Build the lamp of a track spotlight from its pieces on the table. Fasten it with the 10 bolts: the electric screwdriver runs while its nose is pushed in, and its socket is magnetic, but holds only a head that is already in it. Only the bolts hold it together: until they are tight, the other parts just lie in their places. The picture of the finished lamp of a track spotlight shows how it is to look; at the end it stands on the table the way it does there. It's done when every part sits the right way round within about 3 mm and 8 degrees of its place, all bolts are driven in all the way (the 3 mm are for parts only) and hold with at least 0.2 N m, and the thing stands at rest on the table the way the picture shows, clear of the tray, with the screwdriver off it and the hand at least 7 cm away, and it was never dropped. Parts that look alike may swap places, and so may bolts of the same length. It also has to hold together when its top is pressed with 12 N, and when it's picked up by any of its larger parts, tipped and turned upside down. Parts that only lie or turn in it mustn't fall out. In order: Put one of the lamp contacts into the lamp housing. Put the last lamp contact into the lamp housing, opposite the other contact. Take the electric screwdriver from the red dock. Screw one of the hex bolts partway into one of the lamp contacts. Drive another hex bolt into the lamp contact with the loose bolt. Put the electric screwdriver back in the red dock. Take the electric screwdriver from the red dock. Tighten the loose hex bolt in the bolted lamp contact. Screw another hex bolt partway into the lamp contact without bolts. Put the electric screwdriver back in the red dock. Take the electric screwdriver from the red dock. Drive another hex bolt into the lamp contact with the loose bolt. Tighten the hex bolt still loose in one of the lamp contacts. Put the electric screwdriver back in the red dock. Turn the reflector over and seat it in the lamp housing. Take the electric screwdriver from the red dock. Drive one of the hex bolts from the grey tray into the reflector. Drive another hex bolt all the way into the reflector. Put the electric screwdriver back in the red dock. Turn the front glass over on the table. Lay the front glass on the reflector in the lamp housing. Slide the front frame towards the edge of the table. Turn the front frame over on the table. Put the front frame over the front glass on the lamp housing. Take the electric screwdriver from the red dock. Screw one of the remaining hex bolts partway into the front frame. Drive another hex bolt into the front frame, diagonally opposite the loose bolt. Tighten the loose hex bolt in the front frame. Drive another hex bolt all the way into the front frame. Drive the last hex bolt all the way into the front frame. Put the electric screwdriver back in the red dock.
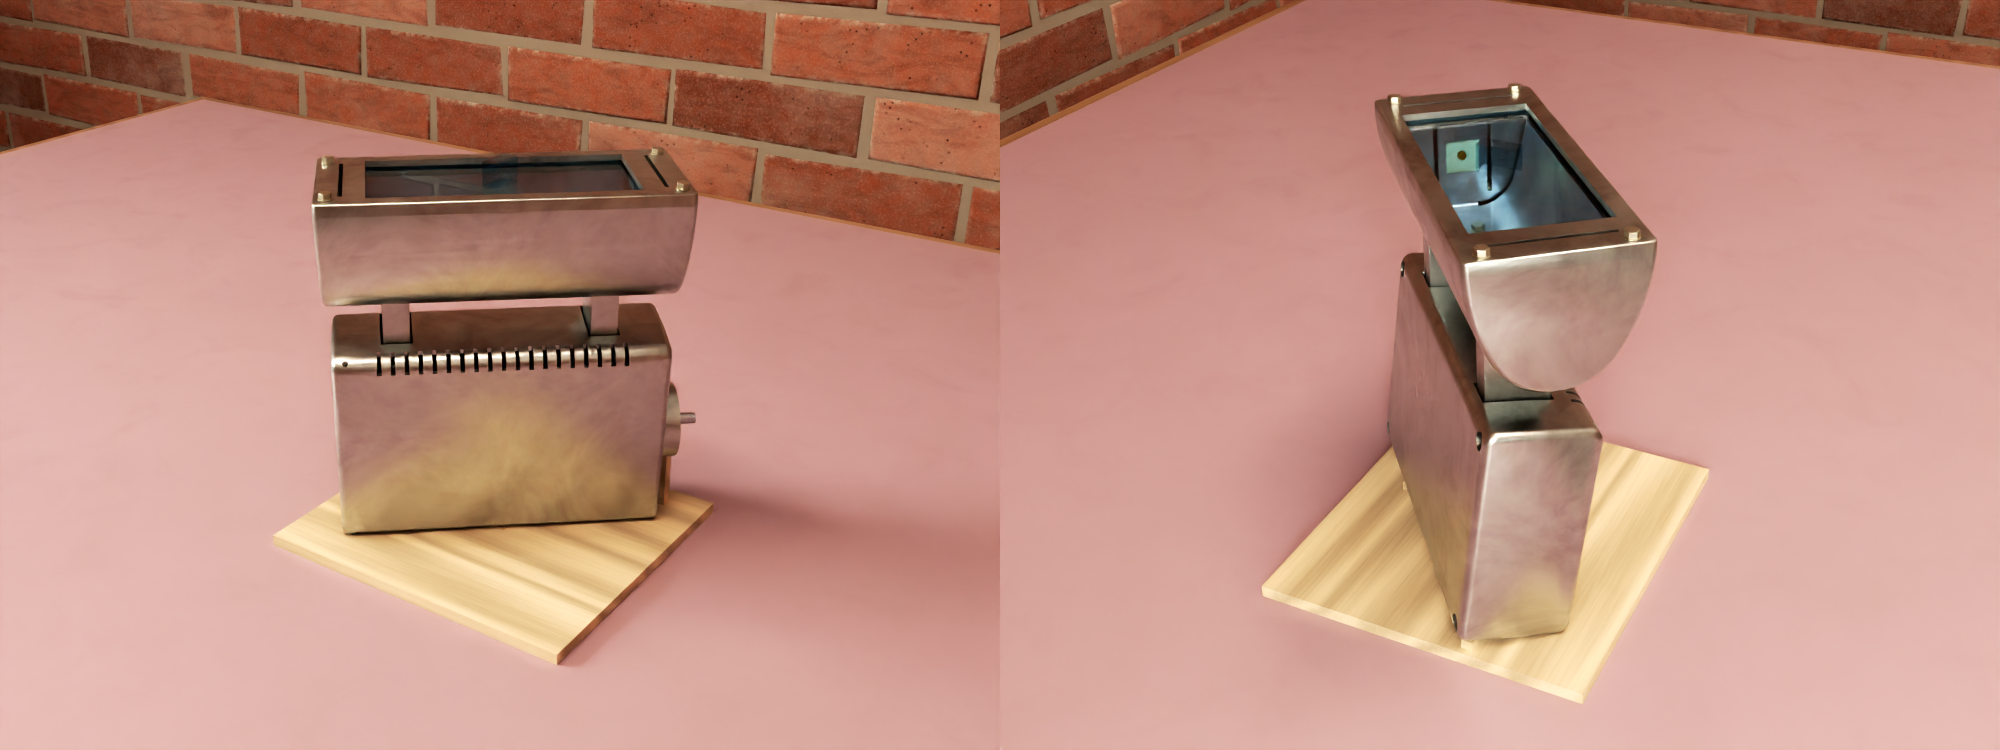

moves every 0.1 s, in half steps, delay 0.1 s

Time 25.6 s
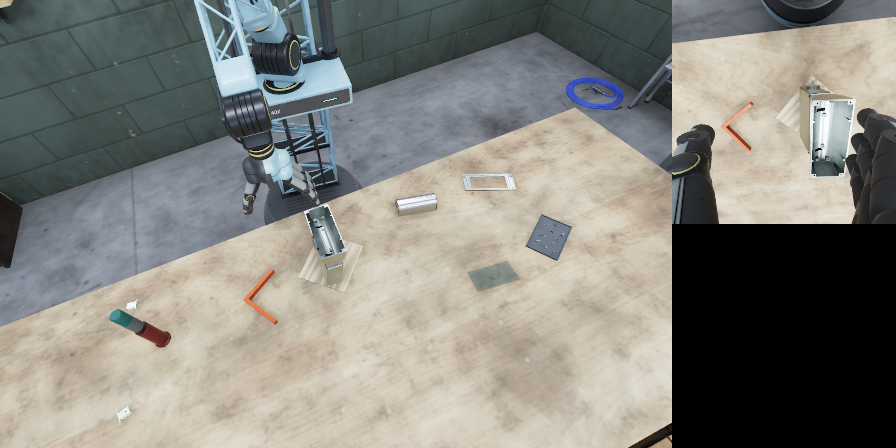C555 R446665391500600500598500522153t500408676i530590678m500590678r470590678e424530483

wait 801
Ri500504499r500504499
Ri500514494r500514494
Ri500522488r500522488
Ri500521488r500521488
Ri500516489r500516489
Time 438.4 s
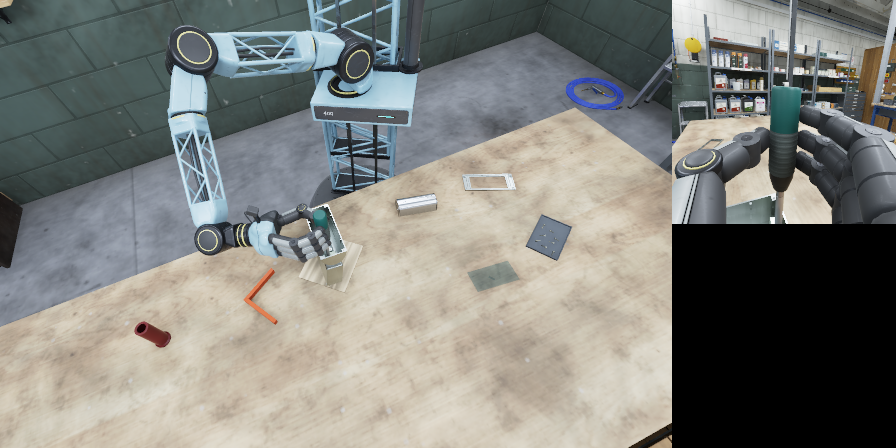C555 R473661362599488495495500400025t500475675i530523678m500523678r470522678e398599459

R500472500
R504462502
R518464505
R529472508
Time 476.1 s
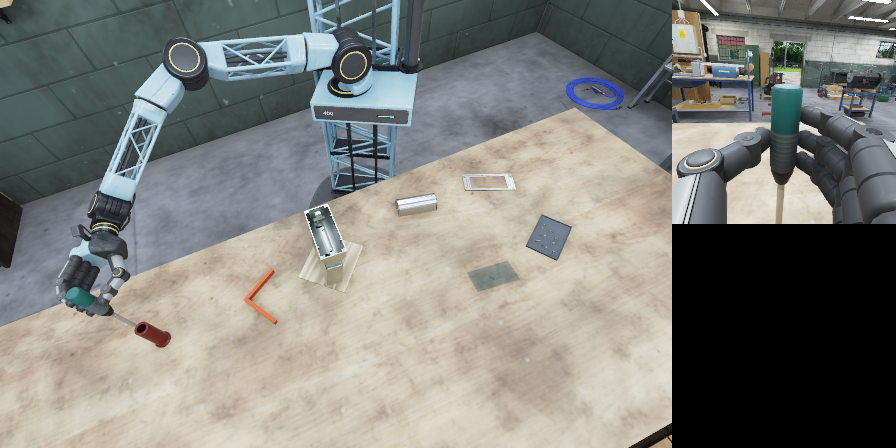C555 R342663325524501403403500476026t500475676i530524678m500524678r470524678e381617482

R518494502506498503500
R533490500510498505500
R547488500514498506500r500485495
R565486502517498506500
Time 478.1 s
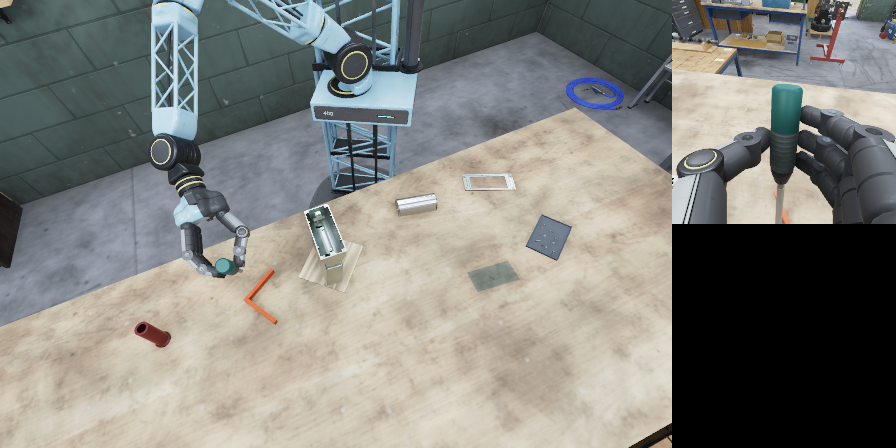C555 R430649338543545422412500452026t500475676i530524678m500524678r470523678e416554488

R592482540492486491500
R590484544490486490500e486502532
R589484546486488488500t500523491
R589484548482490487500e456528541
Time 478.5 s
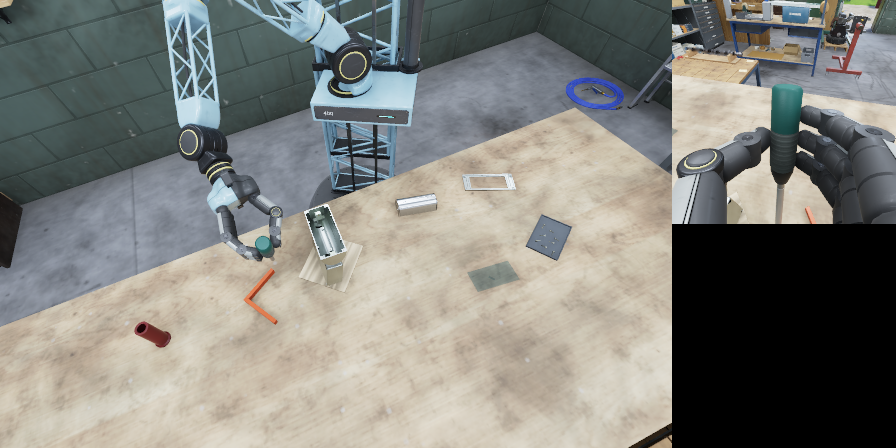C555 R450646347552538423417503445026t500475676i530524678m500524678r470523678e412554496

R584484553478490485500
R582488552477490484500
R573492549477492484500
R562496543478494485500
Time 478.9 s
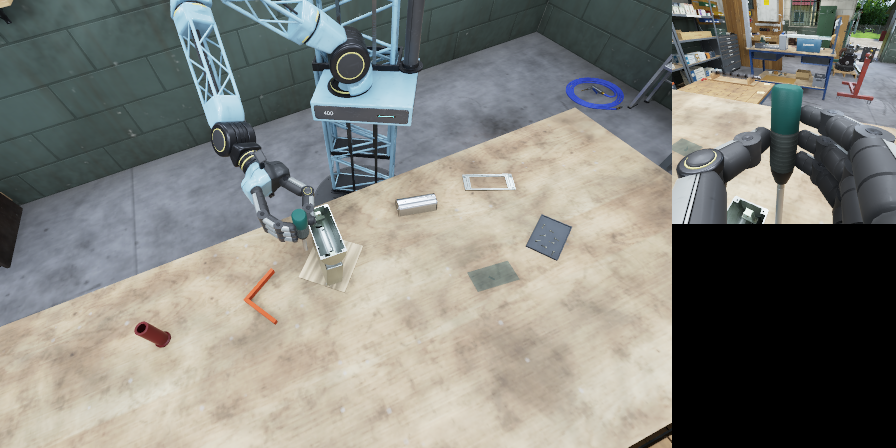C555 R468643358560520422420502440026t500475676i530524678m500524678r470523678e399566504

R554500537481494488500e456558506
R540502528483496491500
R528504521488498492500
R515506513493498496500
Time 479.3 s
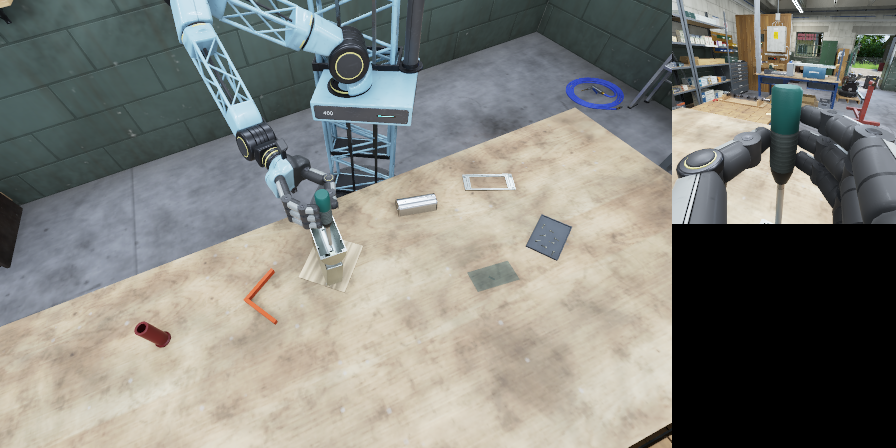C555 R479643365562504422422500438026t500475676i530524678m500524678r470523678e392576505

R507506504497498497500
R504504502
hold
hold
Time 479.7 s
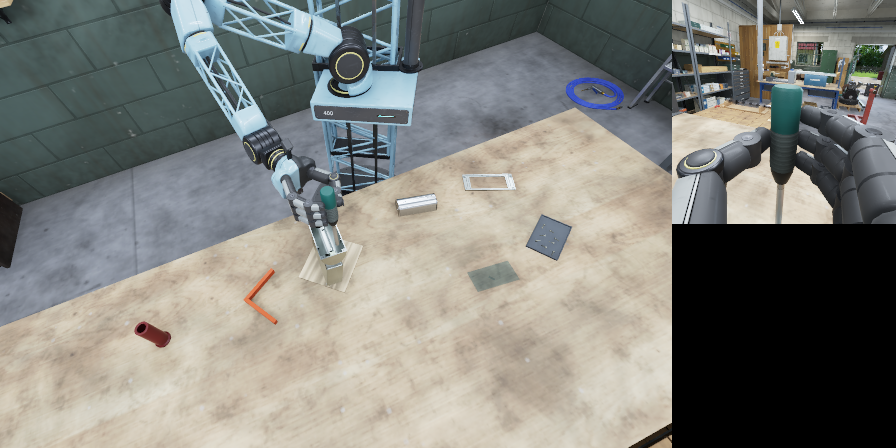C555 R480644367563502422422500437026t500475676i530524678m500524678r470523678e391578504

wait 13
Rm500485495
hold
hold
hold
hold
hold
hold
hold
hold
hold
hold
hold
hold
R500500500
R500502500
R499504501499500501500
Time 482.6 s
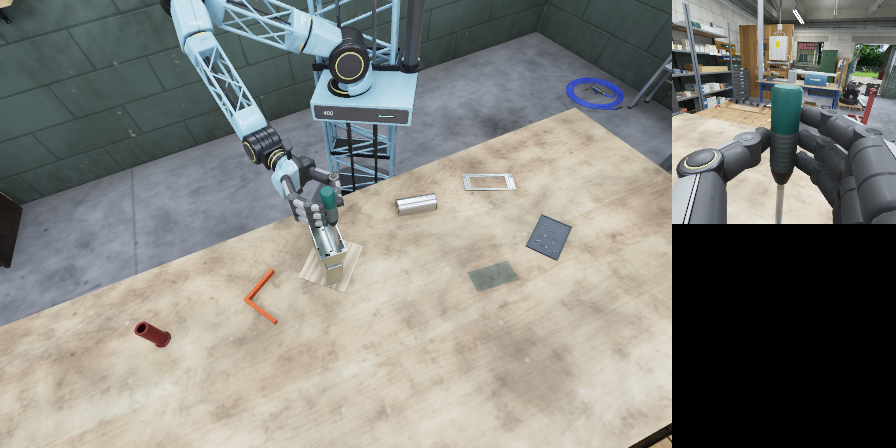C555 R480644367563502422422500437026t500475676i530524678m500524678r470523678e391578504

R499508501
R499510501
R500510500
R501508501
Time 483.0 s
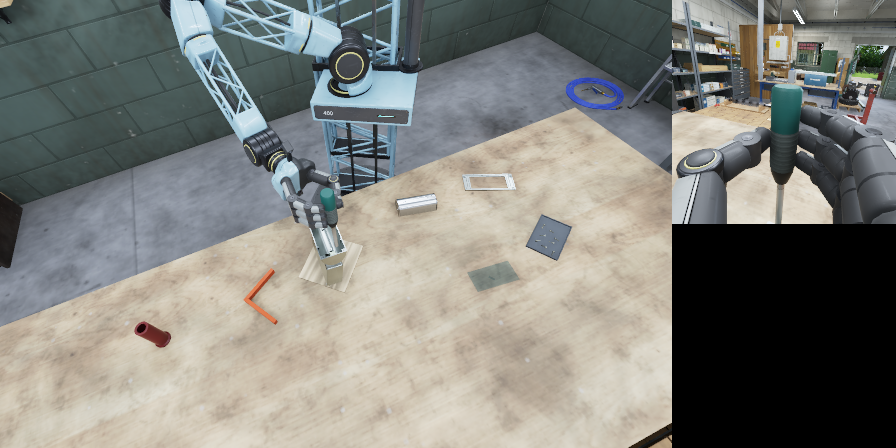C555 R480646367563502422422499437026t500475676i530524678m500524678r470523678e390580504

R501508501
R500510500
R501512499
R501512499
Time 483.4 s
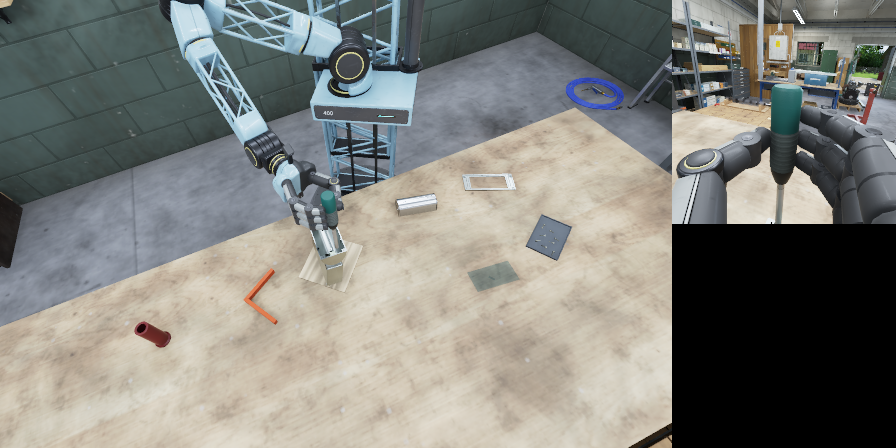C555 R480649367563502422422499437026t500475676i530524678m500524678r470523678e389581503

R501510501
R499508501
R500508500
R500510500
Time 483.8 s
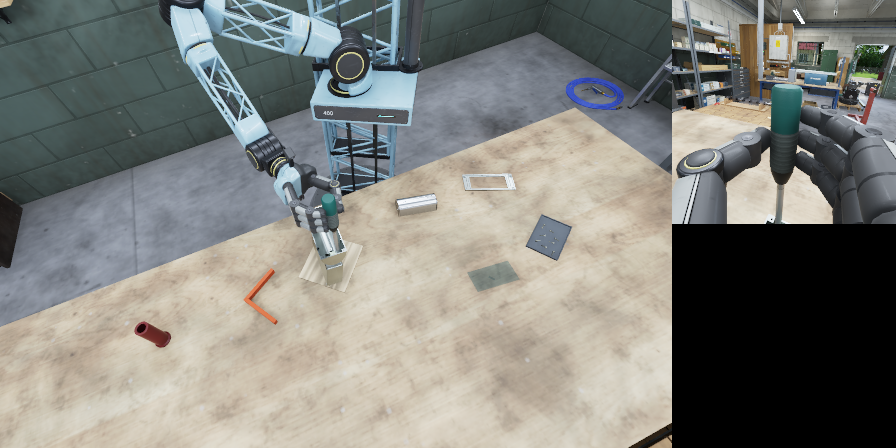C555 R480651367563501422422499437026t500475676i530524678m500524678r470523678e388583502

R500512500
R500510500
R500510500
R500510500
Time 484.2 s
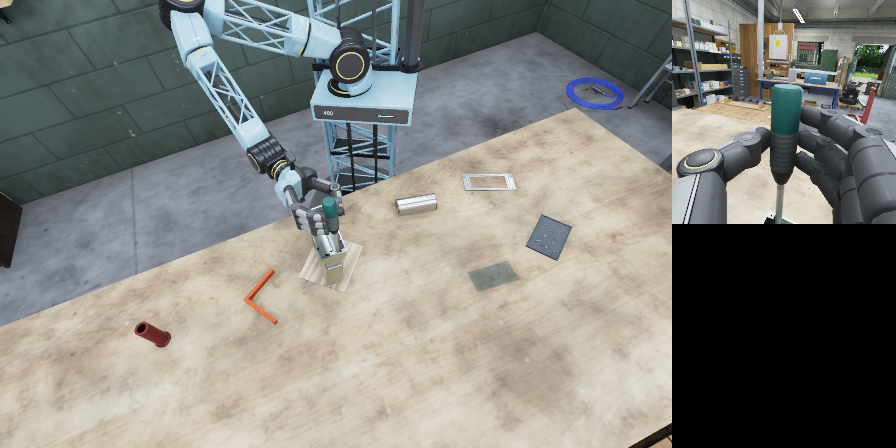C555 R480654367563502422422499437026t500475676i530524678m500524678r470523678e387585501

R500510503
R501510501
R500510500
R499510499
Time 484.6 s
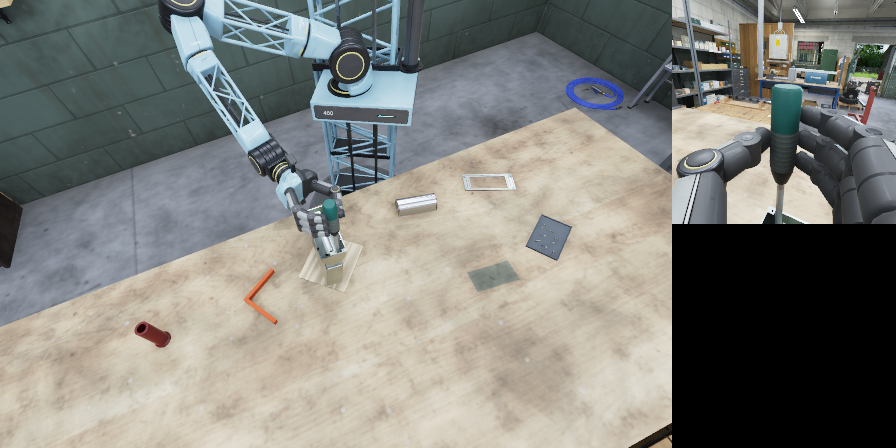C555 R480656367563501422422499437026t500475676i530524678m500524678r470523678e386587500

R499508499
R500508500
R500508500
R497506500
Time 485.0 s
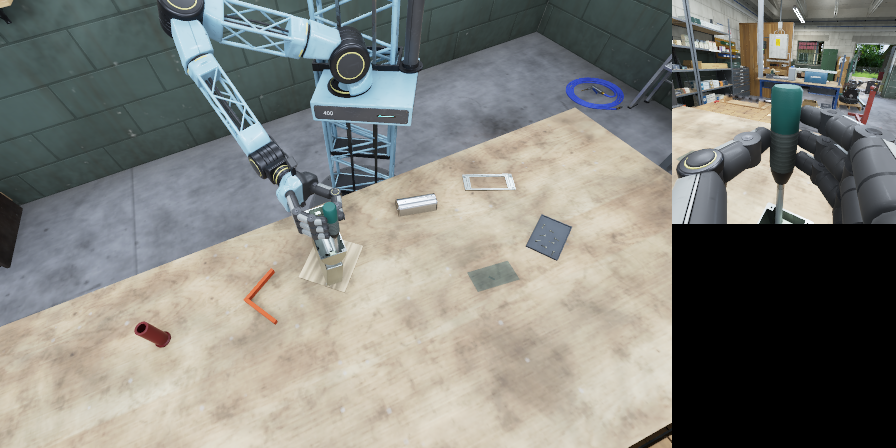C555 R480658367563502422422499437026t500475676i530524678m500524678r470523678e386589499

R499504501
R500504500
R500504500
R500504500
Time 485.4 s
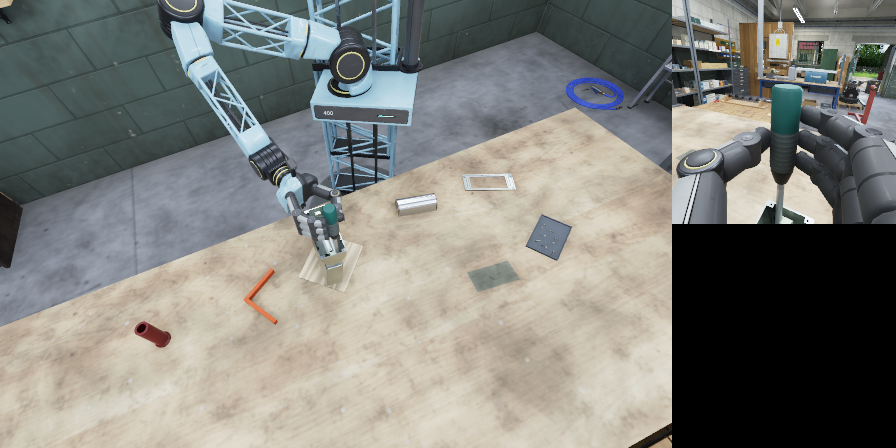C555 R479659367563501422422499437026t500475676i530524678m500524678r470523678e385590499

R501504501
hold
R500502500
hold
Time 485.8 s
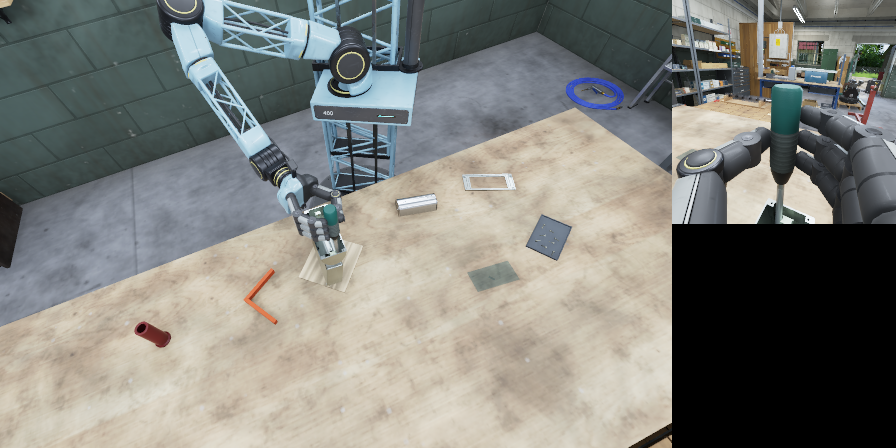C555 R480660367563501422422499437026t500475676i530524678m500524678r470523678e385590498

R500498500
hold
hold
hold
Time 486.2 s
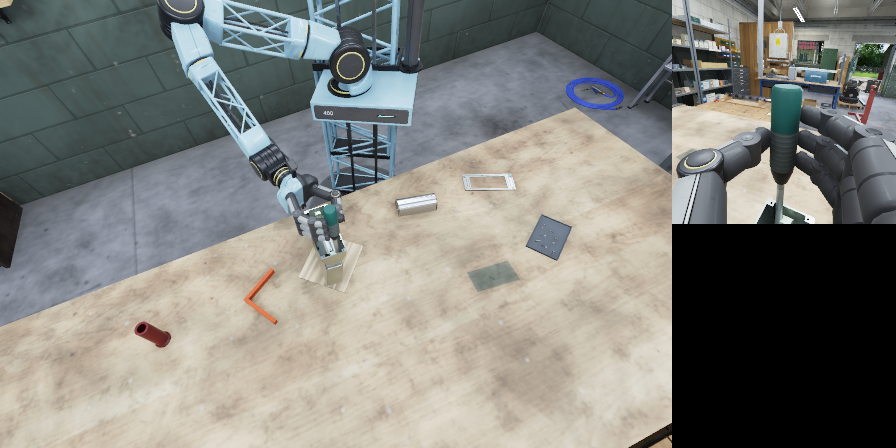C555 R480660367563502422422499437026t500475676i530524678m500524678r470523678e385590498

hold
hold
hold
Ri500485495
